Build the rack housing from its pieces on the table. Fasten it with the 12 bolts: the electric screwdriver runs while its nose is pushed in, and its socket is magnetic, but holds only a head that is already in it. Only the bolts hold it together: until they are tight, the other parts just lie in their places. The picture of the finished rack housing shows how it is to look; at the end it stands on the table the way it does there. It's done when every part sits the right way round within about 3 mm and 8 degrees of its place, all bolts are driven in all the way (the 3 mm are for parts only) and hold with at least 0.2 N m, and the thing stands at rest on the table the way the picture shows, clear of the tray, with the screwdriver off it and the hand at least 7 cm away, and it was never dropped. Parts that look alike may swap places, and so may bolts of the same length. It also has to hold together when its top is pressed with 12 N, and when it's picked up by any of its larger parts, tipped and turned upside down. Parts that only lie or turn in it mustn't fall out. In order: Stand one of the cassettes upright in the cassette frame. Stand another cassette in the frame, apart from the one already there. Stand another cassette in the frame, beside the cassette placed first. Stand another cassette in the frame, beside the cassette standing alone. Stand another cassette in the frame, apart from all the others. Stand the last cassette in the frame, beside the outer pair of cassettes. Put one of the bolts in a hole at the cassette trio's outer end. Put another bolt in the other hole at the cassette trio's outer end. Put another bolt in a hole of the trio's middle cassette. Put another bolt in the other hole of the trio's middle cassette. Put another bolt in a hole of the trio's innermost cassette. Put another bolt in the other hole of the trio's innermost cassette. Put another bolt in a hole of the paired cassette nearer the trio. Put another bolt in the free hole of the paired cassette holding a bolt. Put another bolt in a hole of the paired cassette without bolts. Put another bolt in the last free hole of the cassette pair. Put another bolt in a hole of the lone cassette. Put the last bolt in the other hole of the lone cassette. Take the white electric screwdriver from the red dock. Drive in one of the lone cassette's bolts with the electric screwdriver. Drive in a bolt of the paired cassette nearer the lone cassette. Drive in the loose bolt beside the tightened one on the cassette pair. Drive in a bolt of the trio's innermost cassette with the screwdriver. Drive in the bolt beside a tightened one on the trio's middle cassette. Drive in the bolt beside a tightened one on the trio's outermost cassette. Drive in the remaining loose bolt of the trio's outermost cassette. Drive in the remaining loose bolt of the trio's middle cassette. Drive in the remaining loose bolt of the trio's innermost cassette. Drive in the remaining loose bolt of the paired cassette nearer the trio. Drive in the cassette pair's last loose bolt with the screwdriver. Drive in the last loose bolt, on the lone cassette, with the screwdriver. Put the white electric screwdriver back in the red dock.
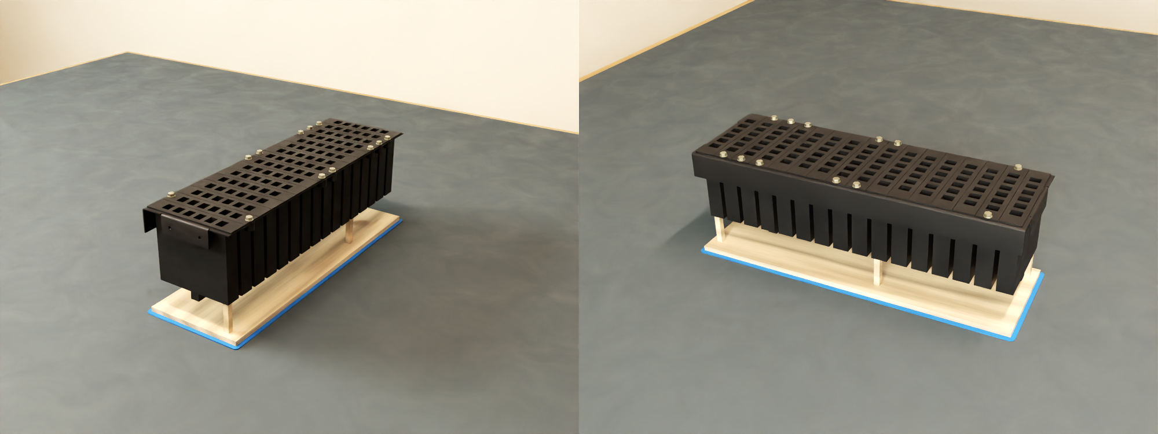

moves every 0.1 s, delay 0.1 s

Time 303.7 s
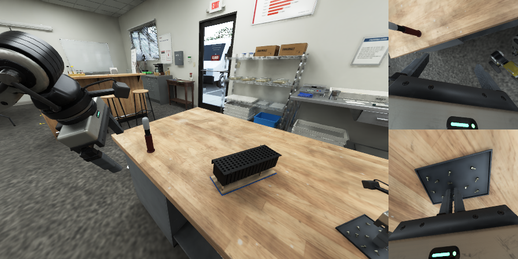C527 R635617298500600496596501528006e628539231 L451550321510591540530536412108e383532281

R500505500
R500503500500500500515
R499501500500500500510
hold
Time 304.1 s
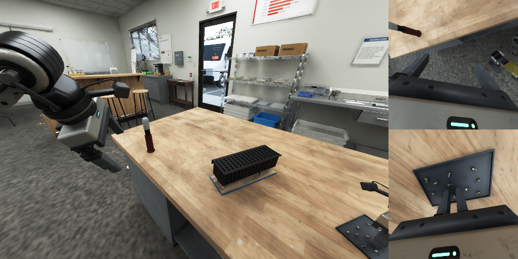C527 R635619298500600496596501528021e628540231 L451550321510591540530536412108e383532281

R500501500
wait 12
R500500500
R500498500500500500505
R500496501
R500493501
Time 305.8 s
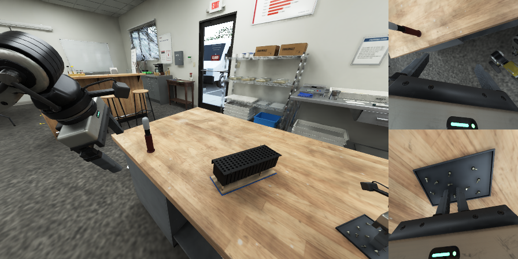C527 R635618298500600496596501528021e628540231 L451550321510591540530536412108e383532281

R500491501
R500489500500500500503
R500491499
R500493500
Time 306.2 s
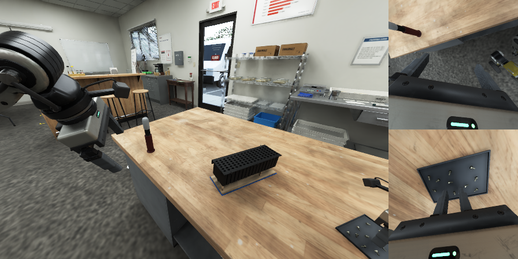C527 R635614298500600497596501528024e628539231 L451550321510591540530536412108e383532281

hold
hold
R500501500
R500502500
R500502500
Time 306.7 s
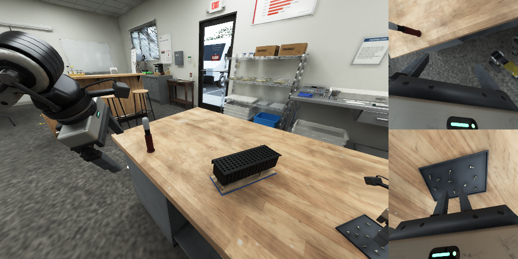C527 R635613298500600496596501528024e628538230 L451550321510591540530536412108e383532281

hold
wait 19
R500501500500500500503
hold
R501503500500500500493
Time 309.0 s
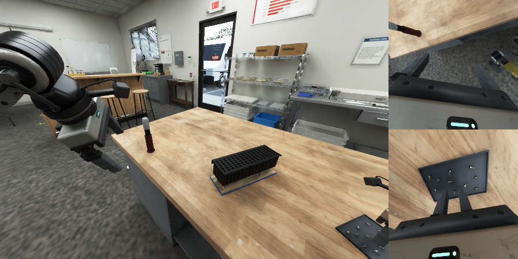C527 R635614298500600496596501528024e628538230 L451550321510591540530536412108e383532281

R501504499
R500506499500501500497
R500506500
R501507500
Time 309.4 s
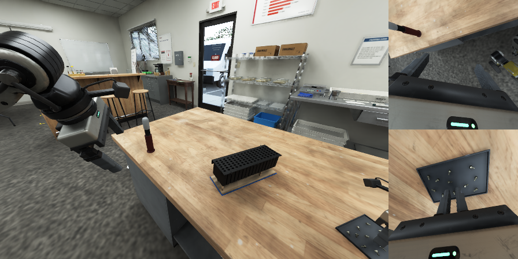C527 R635615298500600496596501527014e628539230 L451550321510591540530536412108e383532281

R501507500
R500506500
R499505500
R500504500500500500503
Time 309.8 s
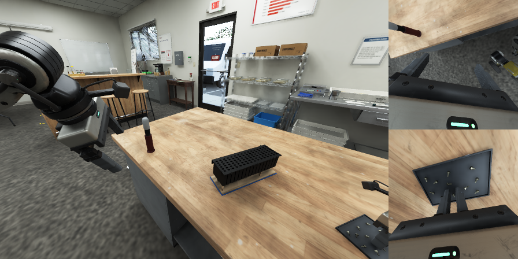C527 R635618298500600496596501527014e628540231 L451550321510591540530536412108e383532281

R500502500
R500502500
R500502500500500500483
hold
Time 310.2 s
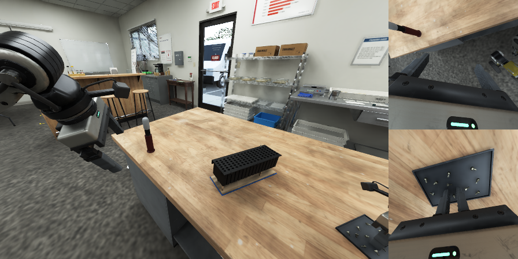C527 R635619298500600496596501527016e628540231 L451550321510591540530536412108e383532281

hold
hold
hold
hold
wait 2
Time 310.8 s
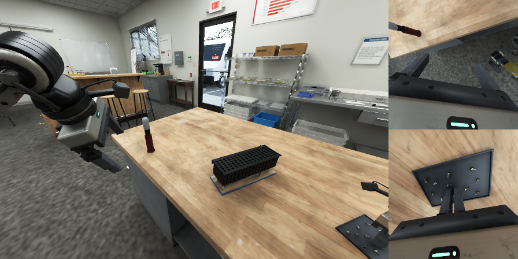C527 R635619298500600497596501527006e628540231 L451550321510591540530536412108e383532281

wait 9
R499501500
R499499500
R497495504499502498500
R494491509500505496500
R490487516500509492500
R487484522500513489500
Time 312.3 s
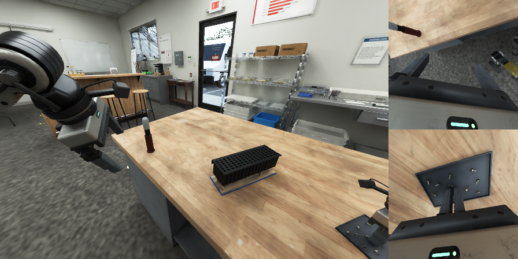C527 R634617300502600496597498524006e627539233 L451550321510591540530536412108e383532281

R482483531502517485500e491490531
R479483537504520482500
R477482542507522481500
R477482544511523480500
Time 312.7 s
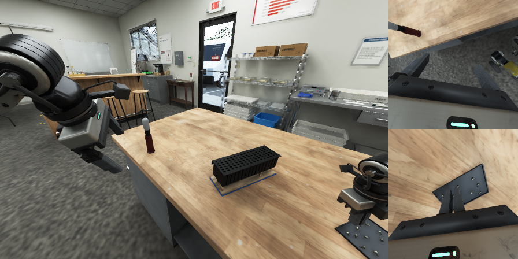C527 R627611312522597496598478500006e624537245 L451551321510591541530536412108e382532281

R477481544515523480500
R478481543517521481500
R478481544521520483500e469495538
R476481544524519484500
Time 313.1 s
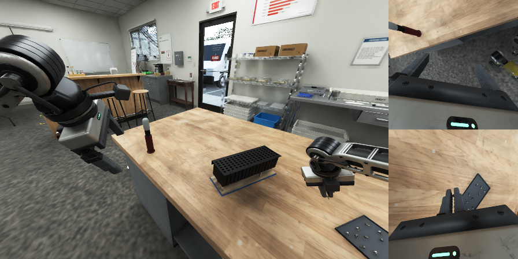C527 R617603330548588502582456463006e613535263 L451551321510591540530536412108e382532281

R475481543527517485500
R475483543529516487500
R476484542530514489500
R476483540531511491500
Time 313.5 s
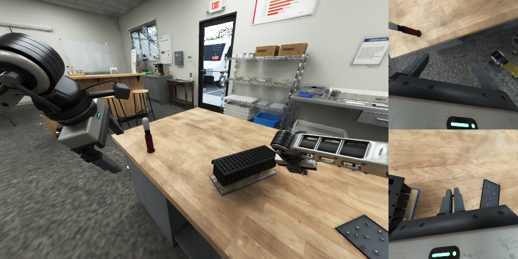C527 R607595348568571517558461428006e598535277 L451550321510591540530536412108e383532281

R478485536529509492500
R481488530525507494500
R485493522519504496500
R491497515514502498500
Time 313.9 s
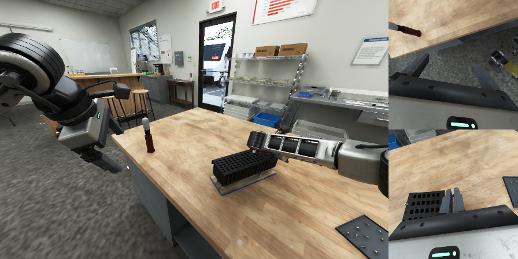C527 R598588363579552531542489410006e584538285 L451550321510591540530536412108e383532281

R495500508508501499500
R497502503
hold
hold
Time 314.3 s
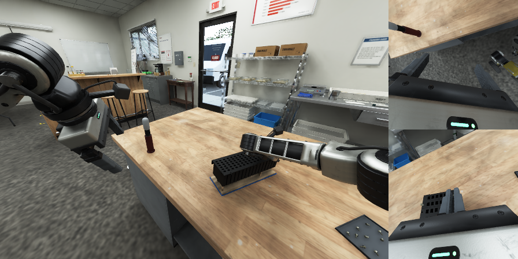C527 R595588367581546536540500408006e580540287 L451550321510591540530536412108e383532281

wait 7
R500501500
R500502500
R499503500
R499503500
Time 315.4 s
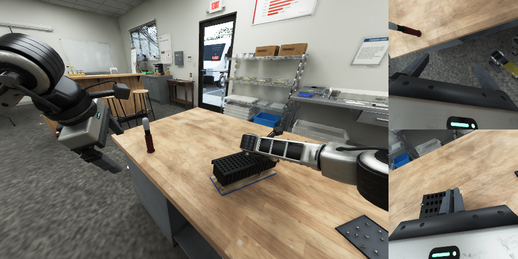C527 R595588367581546536540500409006e580540287 L451550321510591540530536412108e382532281

hold
R500503500
R500503500
R499504500
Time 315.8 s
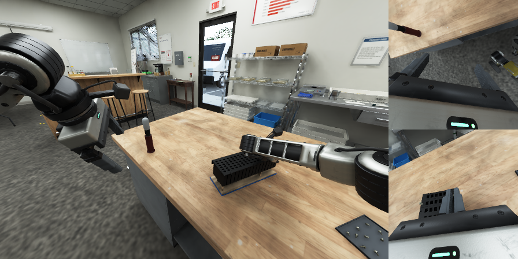C527 R595589367581546536540500409006e580541287 L451550321510591540530536412108e383532281

R499504499
R499504499500500501500
R500504499
R501505499
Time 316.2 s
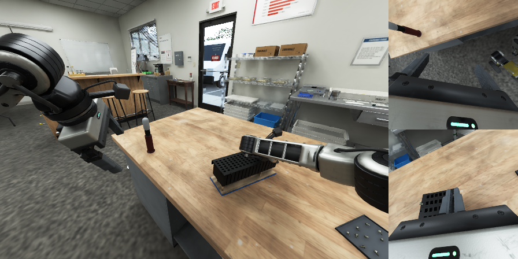C527 R595589367582545536540501408006e580541287 L451550321510591540530536412108e383532281

hold
hold
R501504500
hold
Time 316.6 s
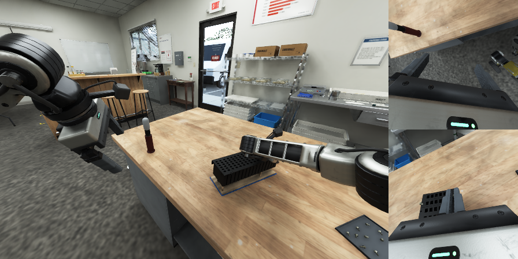C527 R595589367581545537540501409006e580541287 L451550321510591540530536412108e383532281

R500505501
hold
R499505500
R499505499
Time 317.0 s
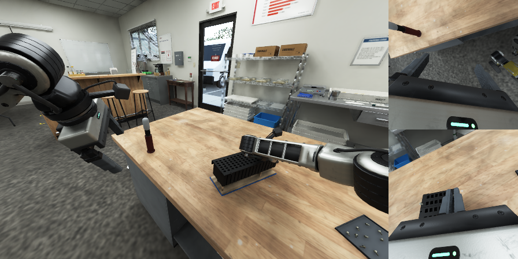C527 R595589368582545536540501408006e580541287 L451550321510591541530536412108e383532281

R499505498
R500505498
R501505498
R502505498
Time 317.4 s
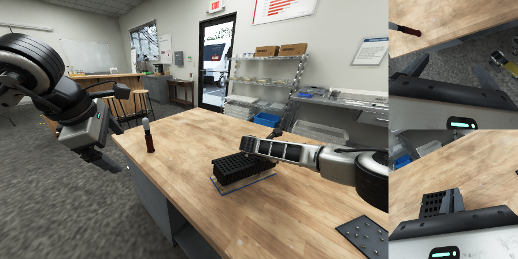C527 R595589367581545537540501409006e580541287 L451550321510591540530536412108e383532281

R502506499
hold
R501507500
hold
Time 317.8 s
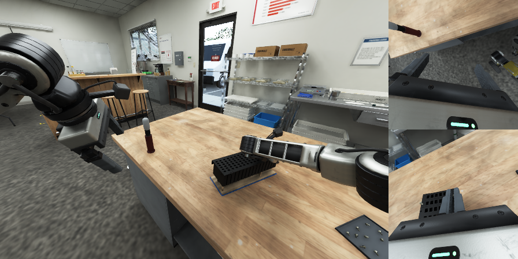C527 R595589367581545537541501409006e580541287 L451550321510591541530536412108e383532281

hold
hold
hold
hold
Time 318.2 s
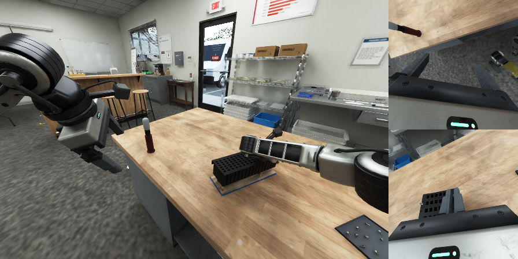C527 R595589368582545536540501408006e580541287 L451550321510591541530536412108e383532281

hold
R501504499
R501502499
R501501499
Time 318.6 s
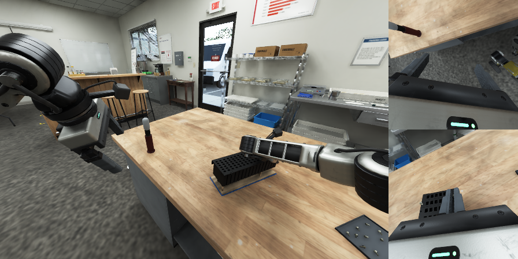C527 R595589367581545537540501409006e580541287 L451550321510591540530536412108e383532281

R501502499
R500502499
hold
hold
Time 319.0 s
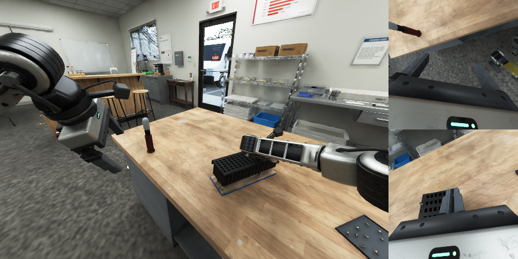C527 R595589367581546536540501409006e580541287 L451550321510591540530536412108e383532281

hold
R500503499
R501503499
hold
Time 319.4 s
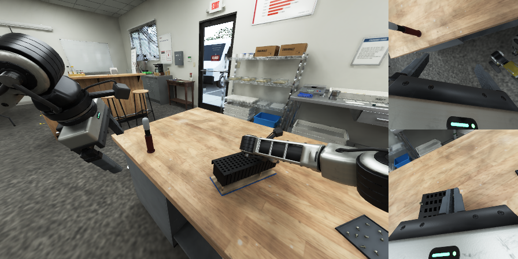C527 R595589367581546536540501409006e580541287 L451550321510591540530536412108e383532281

R502503500
R501503501
hold
R499503501
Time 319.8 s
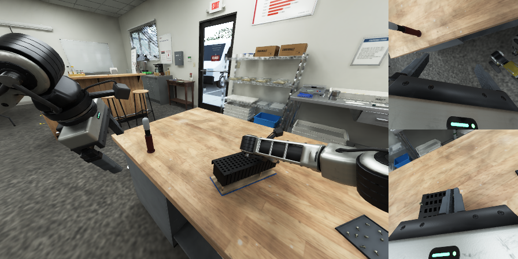C527 R595589367581546536540501408006e580541287 L451550321510591540530536412108e383532281

R498503501
R498503500
R498503499
hold
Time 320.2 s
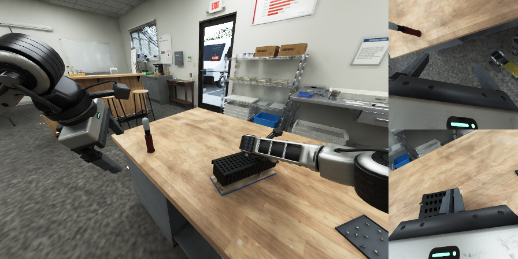C527 R595589367581546536540501408006e580541287 L451550321510591540530536412108e383532281

R499503498
R500503498
R501503498
R503501500
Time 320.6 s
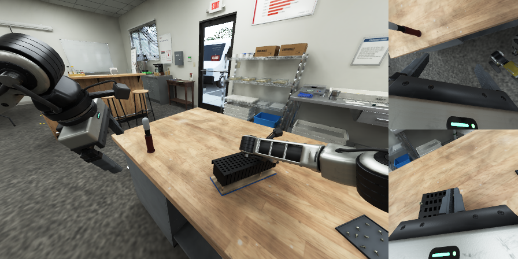C527 R594589367581546536540501409006e580541287 L451550321510591540530536412108e383532281

hold
R502500501
R502500502
R502500503
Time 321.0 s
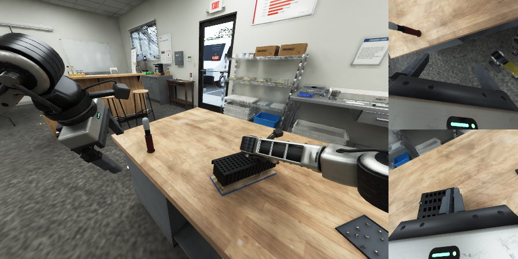C527 R595590367581547536540501409006e581541287 L451550321510591540530536412108e383532281

R501500503
R500501502
R499501501
R499501500
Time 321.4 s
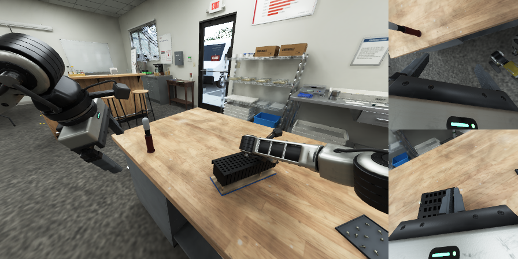C527 R594590367581547535540500408006e580542287 L451550321510591541530536412108e383532281

R499501499
R500501499
R501502501
hold
